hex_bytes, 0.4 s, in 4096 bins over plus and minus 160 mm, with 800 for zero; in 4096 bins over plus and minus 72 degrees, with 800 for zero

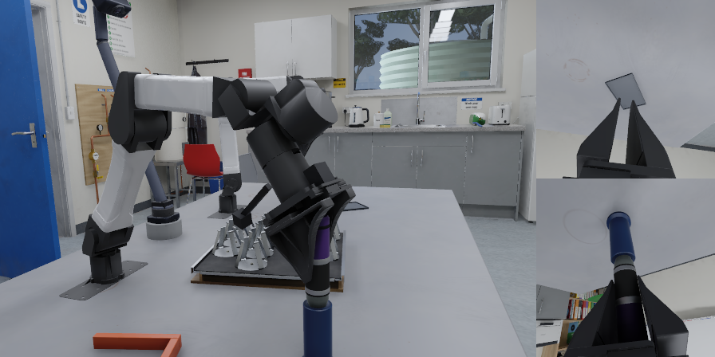R 51 209 503, 44 83 -34, 61 0 80, 33. L 111 157 1403, 23 97 -8, 34 0 94, 15. Camera 344, 0 16 99, 100 3 0

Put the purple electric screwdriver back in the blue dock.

7FA8018028007F98001F8800800800800800800CB1
